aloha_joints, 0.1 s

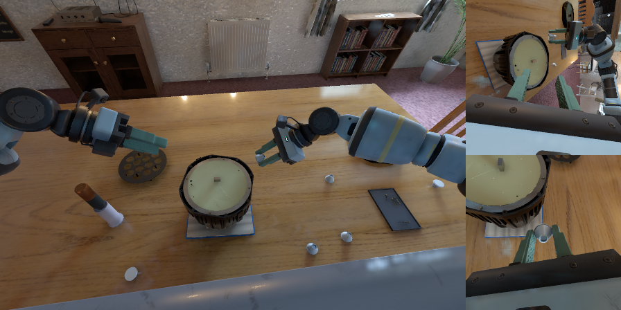R joints 86 48 -83 91 109 -48 -71, 532 -147 158, 12 69 -72, 97 7 23, 31. L joints 86 54 -67 108 113 -55 22, 475 123 303, 7 -81 -59, -38 -57 73, 46. Torso joints 472. Base. Camera 147 -9 629, 65 -8 -75, -12 -99 0
[1.502, 0.950, -1.163, 1.890, 1.980, -0.967, 0.387, 0.42, 1.493, 0.831, -1.446, 1.591, 1.895, -0.836, -1.239, 0.28, 0.472, 0.000, 0.000, 0.000]

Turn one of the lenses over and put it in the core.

[1.414, 0.869, -1.102, 1.856, 2.099, -0.863, 0.216, 0.42, 1.377, 0.829, -1.307, 1.631, 2.089, -0.757, -1.448, 0.00, 0.472, 0.000, 0.000, 0.000]
